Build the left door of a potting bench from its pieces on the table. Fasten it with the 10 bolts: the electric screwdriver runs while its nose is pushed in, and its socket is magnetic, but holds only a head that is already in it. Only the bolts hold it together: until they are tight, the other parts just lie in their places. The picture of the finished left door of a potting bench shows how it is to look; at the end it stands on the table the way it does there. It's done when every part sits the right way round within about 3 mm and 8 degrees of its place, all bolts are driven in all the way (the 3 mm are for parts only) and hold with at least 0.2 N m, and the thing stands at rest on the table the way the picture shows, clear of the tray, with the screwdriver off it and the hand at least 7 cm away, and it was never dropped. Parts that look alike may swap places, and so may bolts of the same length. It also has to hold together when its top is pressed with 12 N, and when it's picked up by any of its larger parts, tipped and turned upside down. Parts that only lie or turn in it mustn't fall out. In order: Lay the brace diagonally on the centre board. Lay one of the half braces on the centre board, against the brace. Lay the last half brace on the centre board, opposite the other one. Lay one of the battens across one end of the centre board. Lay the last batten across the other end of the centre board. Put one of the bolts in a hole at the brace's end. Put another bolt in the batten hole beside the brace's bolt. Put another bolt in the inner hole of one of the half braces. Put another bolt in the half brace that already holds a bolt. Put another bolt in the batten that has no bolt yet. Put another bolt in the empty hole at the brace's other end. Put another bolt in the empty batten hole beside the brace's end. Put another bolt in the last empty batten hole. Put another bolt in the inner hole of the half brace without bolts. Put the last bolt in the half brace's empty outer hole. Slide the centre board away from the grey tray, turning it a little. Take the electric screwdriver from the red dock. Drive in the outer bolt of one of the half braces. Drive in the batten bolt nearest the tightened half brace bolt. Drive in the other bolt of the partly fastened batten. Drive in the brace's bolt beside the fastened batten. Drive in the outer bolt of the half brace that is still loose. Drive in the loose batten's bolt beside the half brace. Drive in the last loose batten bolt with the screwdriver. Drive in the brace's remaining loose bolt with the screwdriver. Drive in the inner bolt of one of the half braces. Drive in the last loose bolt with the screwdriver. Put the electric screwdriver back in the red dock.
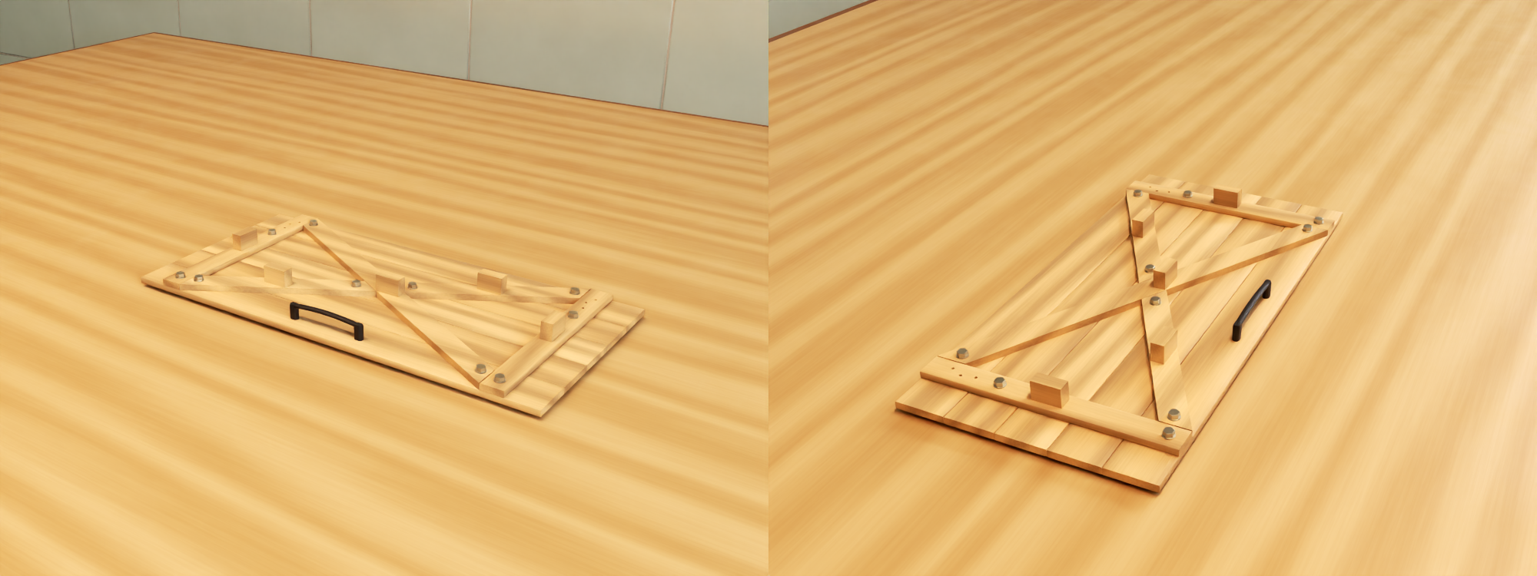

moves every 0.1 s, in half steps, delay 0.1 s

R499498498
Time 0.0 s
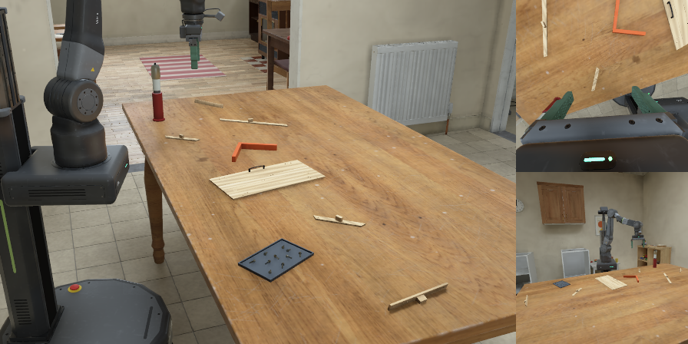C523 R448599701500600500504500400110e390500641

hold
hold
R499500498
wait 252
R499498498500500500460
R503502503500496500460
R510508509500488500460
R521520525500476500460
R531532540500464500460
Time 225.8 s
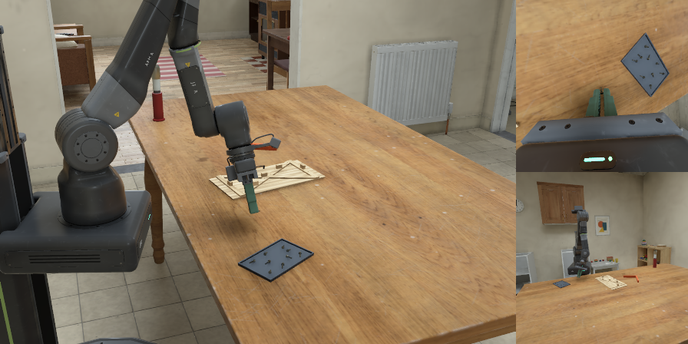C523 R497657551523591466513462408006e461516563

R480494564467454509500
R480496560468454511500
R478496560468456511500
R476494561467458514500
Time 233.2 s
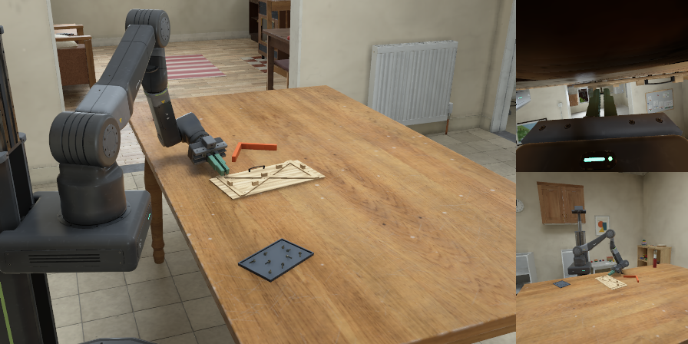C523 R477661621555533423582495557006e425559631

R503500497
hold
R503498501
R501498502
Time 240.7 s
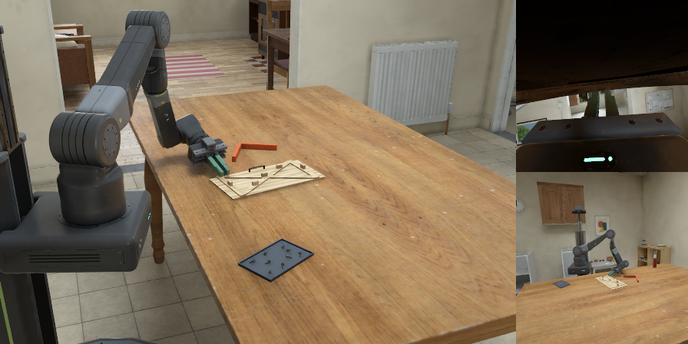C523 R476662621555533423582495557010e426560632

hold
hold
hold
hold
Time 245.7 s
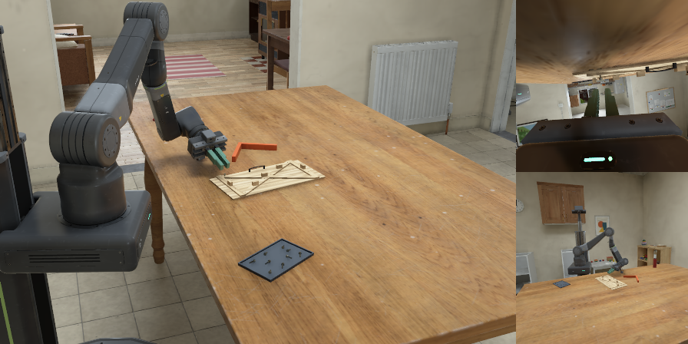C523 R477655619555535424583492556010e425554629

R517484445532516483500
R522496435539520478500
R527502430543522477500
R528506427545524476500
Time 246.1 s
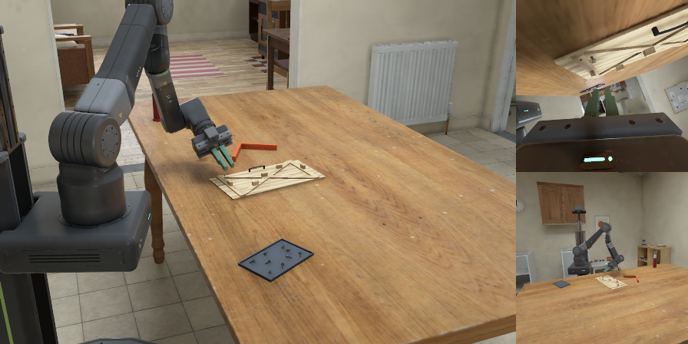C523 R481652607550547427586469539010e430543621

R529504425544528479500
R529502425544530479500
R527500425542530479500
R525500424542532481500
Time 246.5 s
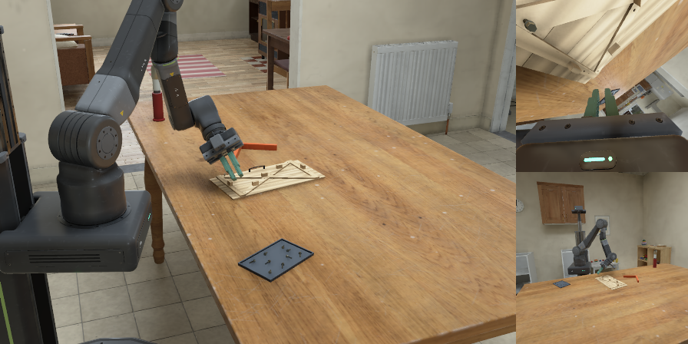C523 R488653592544562435584447507010e438533609

R524502426540534482500
R524502426539536485500
R524502428539536485500
R526504428537538485500
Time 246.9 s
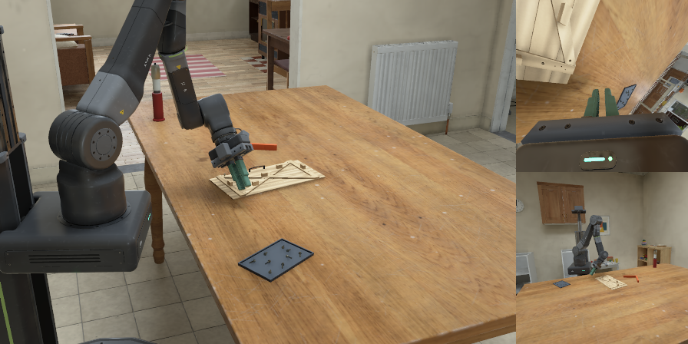C523 R493654576537575445574441469010e447524595

R524504428536540488500
R524500428537542490500
R523498425535542490500
R524500426533542491500
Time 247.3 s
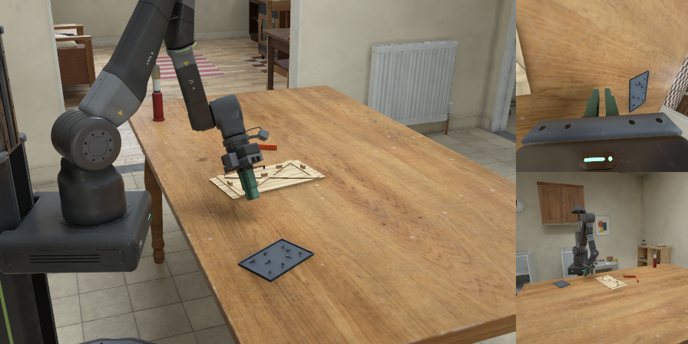C523 R498654561529586457554449433010e456518578

R524504428532544493500
R527504430530546496500
R529502429531548498500
R526502428529548499500
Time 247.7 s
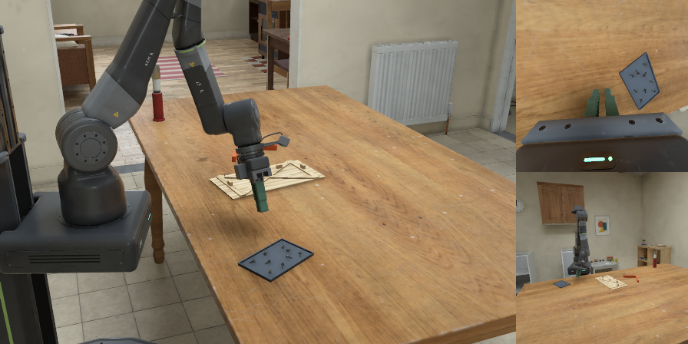C523 R504655545519593470525466410010e461515561

R524500428525548500500
R522500429524548502500
R519500432523548505500
R520500434523550507500
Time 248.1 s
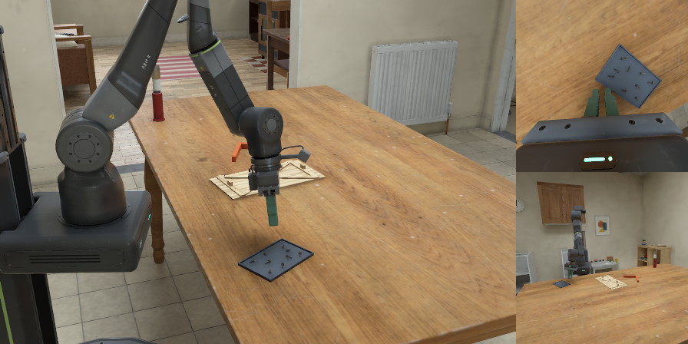C523 R510656530511598484491485402010e465515548

R523500437522548507500
R519506445517540507500
R512514456513532506500
R507520472508520504500
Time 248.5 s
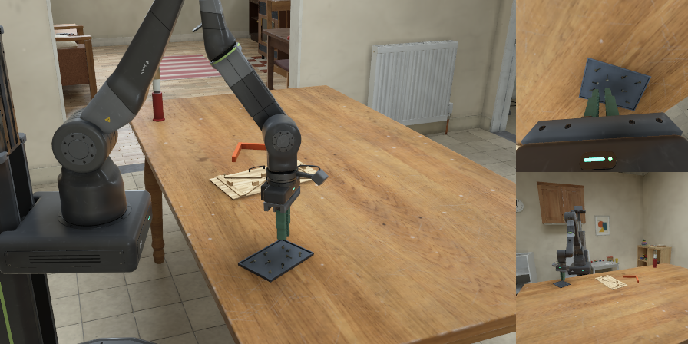C523 R514657517502600497460498408010e470517536

R504522486505510502500
R500520494
R499516496
hold
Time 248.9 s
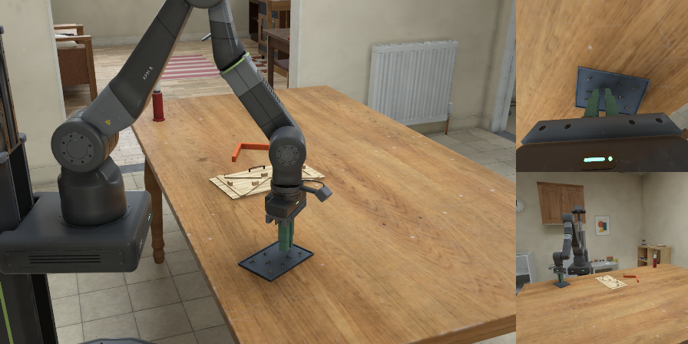C523 R515661514500600500454500411010e475521532

hold
R498498501
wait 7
R498500501
R498504501
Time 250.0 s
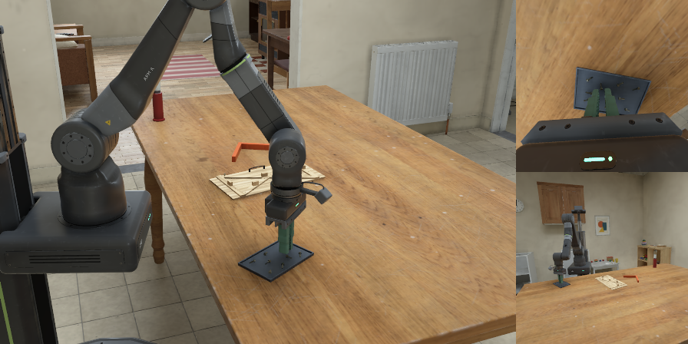C523 R515662514500600500454500411010e476522532

R496510501
R497514503
R497514503
R498512501
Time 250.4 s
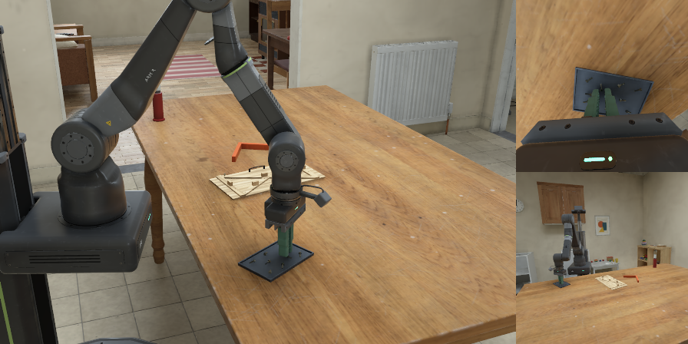C523 R515665514500600500454500411010e477523532

R500510500
R500506500
R498504501
R498502501
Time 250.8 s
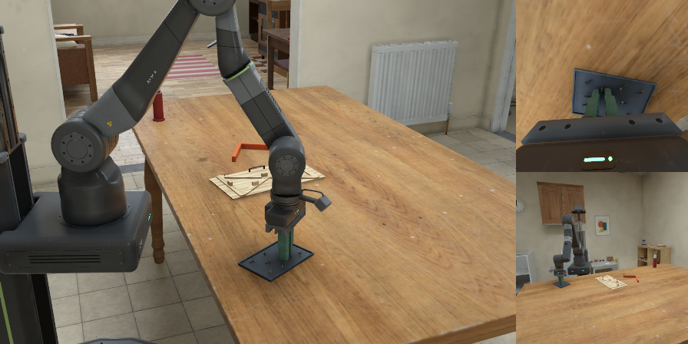C523 R515667514501600500454500411010e479524532

R498502501
R498502501500500500490
hold
hold
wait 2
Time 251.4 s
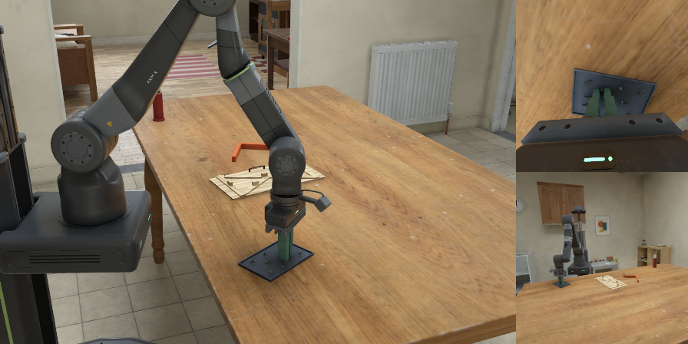C523 R515667514500600500454500411008e479525532

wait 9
R498500501
R498494501
R498486501
R495474504498496501500
R492466509497492503500
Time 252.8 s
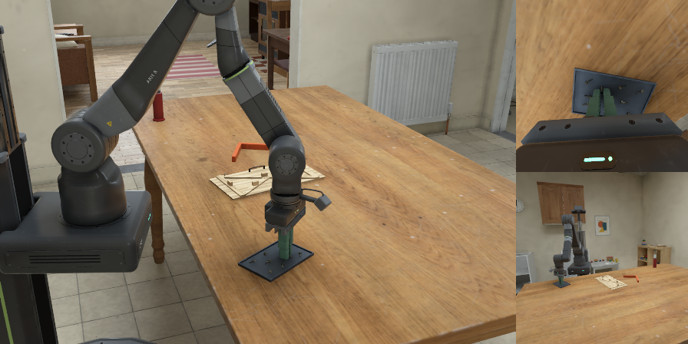C523 R515666514500600500454500411006e478524532

R486462522494482506500
R481464532491470511500
R474474543486460515500
R471484550485452518500
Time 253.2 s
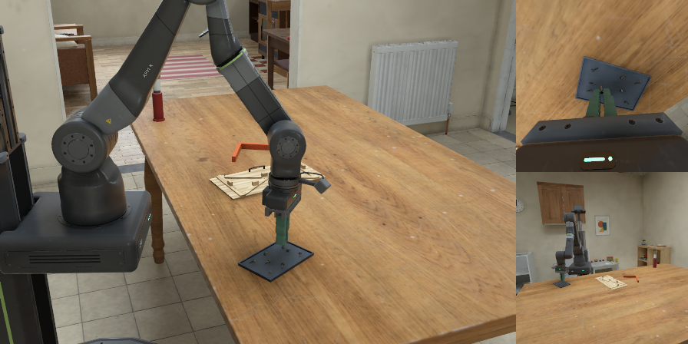C523 R513658518496600495466494406006e472519536

R467488558483448518500
R467488558483448518500
R468486555483450518500
R469486553482450517500
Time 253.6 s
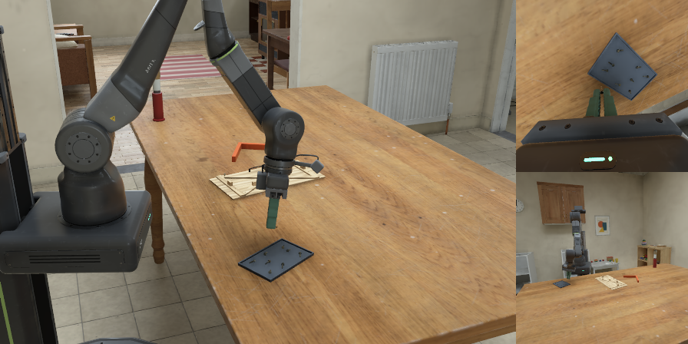C523 R506655530488597479504480402006e470518549

R474486553482450515500
R476486553482450515500
R475488551480450515500
R474490549480450515500
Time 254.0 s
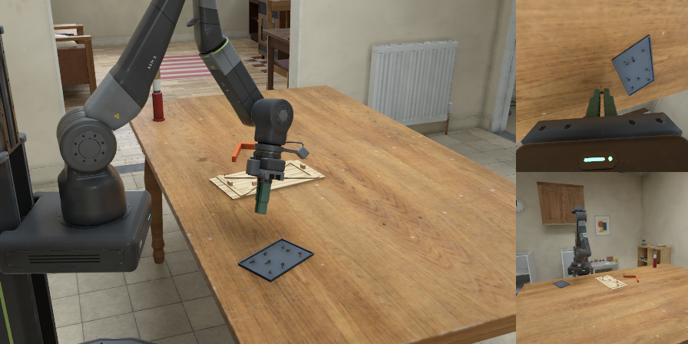C523 R501652541488591461542469415006e465518561

R472492550479452513500
R473490551480452511500
R475490551480452511500
R476494548480452511500
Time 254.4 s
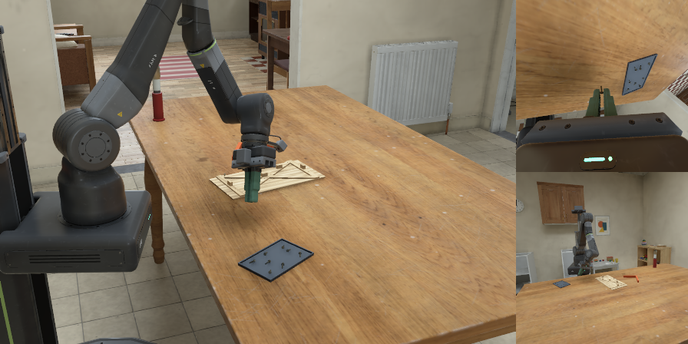C523 R496650553497583444573463442006e460519575

R478496548480454509500
R481496549480454509500
R483496550479454507500
R483498550479454507500
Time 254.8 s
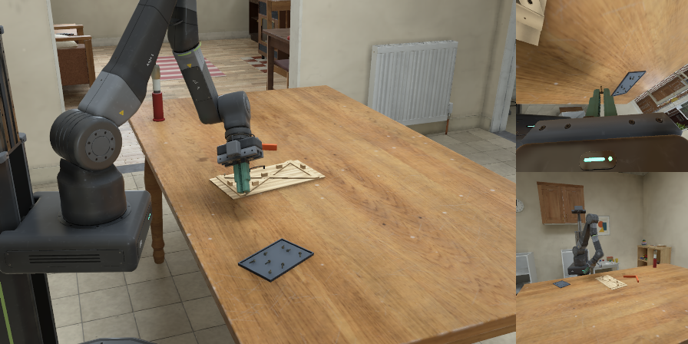C523 R491649562511575434588463472006e453522587

R483498550480454505500
R483496548480454505500
R482494546480454505500
R482496546480456503500
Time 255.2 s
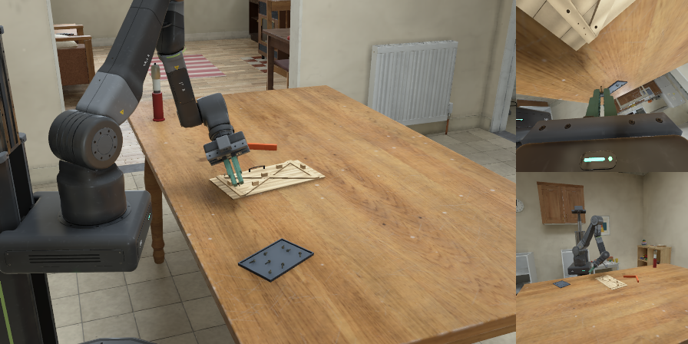C523 R487649575534563431593466515006e444525598

R484498548479456501500
R485500549481456500500
R485502549482456502500
R485502549481456500500
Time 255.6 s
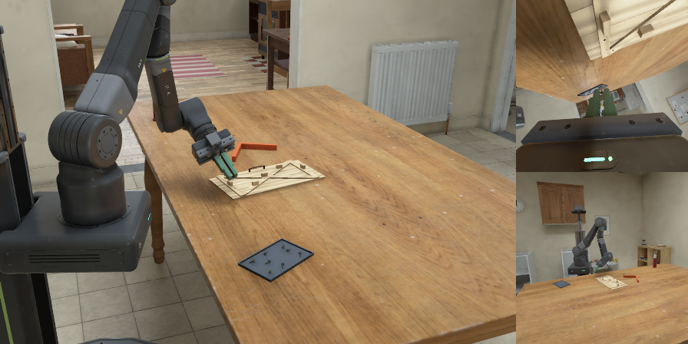C523 R484648586556554437582472549006e435529607

R485502554482458498500
R486502558482458498500
R484500558483458499500
R482498559482456498500
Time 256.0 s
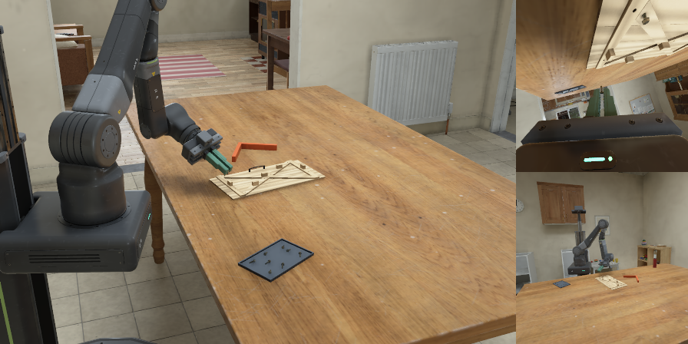C523 R480649598575545451562480576006e427533614

R482498559484456497500
R483500556484458497500
R483502555485460494500
R483506550487462494500
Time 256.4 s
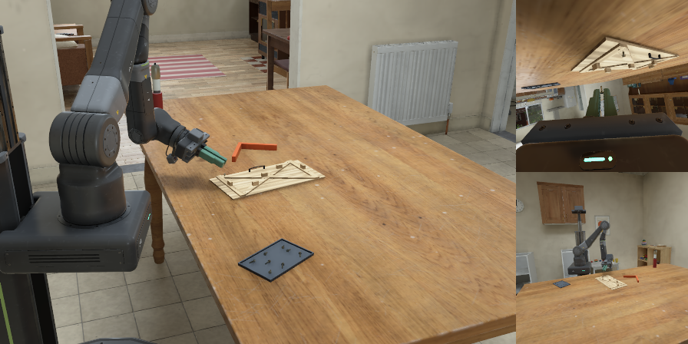C523 R477649609587539469538489592006e421536618

R486516541489468498500
R491524529491476499500
R494532515496486499500
R499532504499494498500
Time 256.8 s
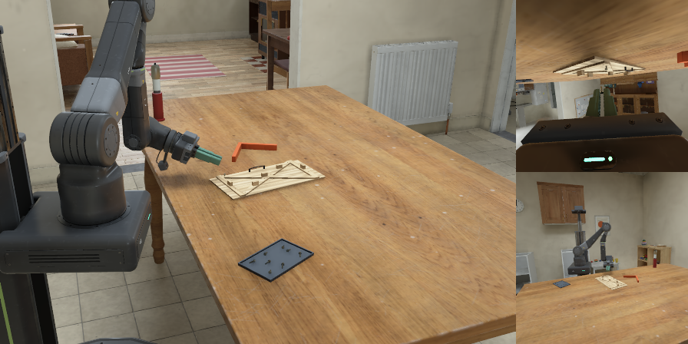C523 R473652620594534490511498599006e419542622

R502524499
R501516497
R499508498
hold
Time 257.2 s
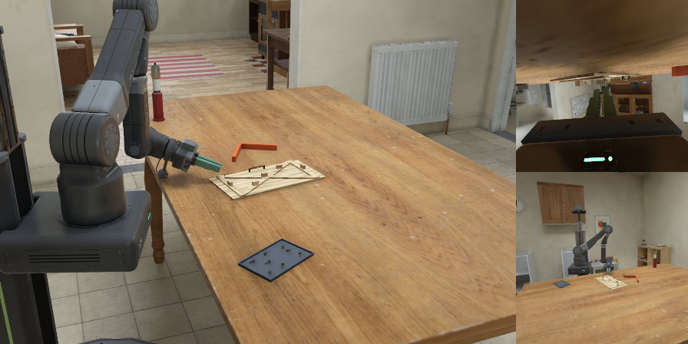C523 R473658621594533492509499600006e419548626

hold
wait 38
R502500499
R503504501
R505506502
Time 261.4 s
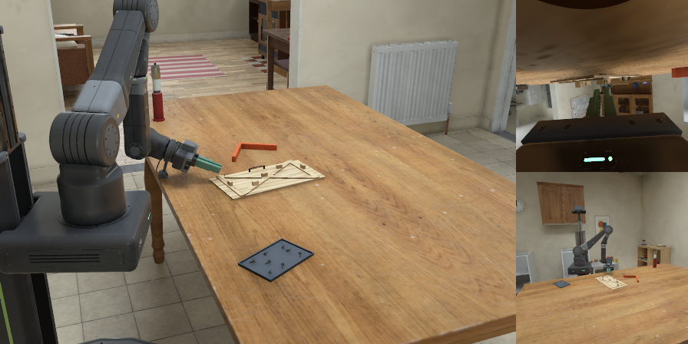C523 R473658621594533492509498600006e420548626

R503508501
R502506499
R500506500
R500506500
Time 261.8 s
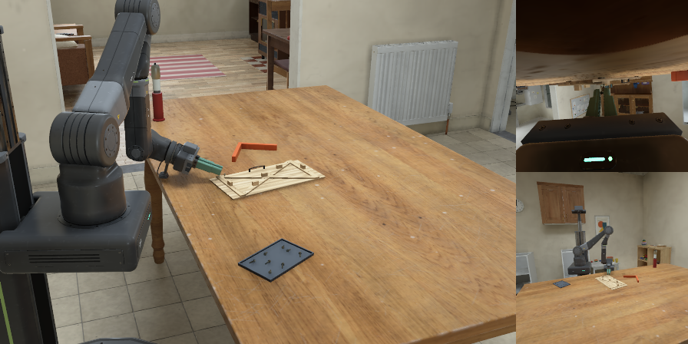C523 R474660622594533492509499600006e420550627

R497504499
R497500497
R500500494
hold
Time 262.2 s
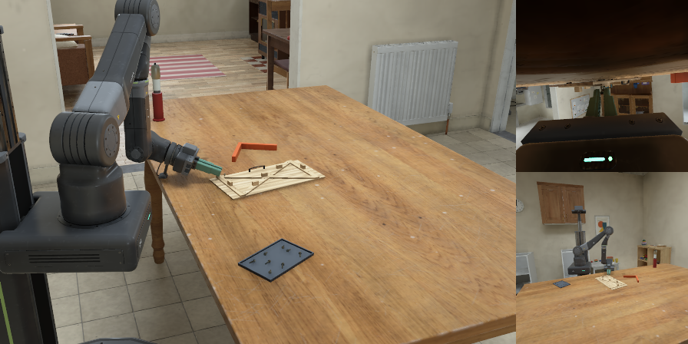C523 R473661621594533492509498600006e420551628

R503500497
R502500499
R499502503
hold
